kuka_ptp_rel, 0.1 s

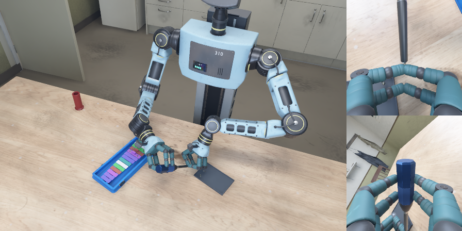R joints 13 11 -20 96 69 -46 90, 556 4 141, 51 83 -24, 40 -47 -79, 20, tips 19 -17 128, 19 19 130, -19 20 130, -19 -17 129. L joints 51 41 -86 119 -155 68 -31, 442 62 30, 50 -20 -85, -44 -90 -4, 0, tips 19 5 107, 19 -4 108, -19 -6 108, -19 5 108. Torso joints 674. Base. Camera 1144 276 987, -68 -29 -67, -42 91 3

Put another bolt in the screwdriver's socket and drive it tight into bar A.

R: GRIP(5.5)
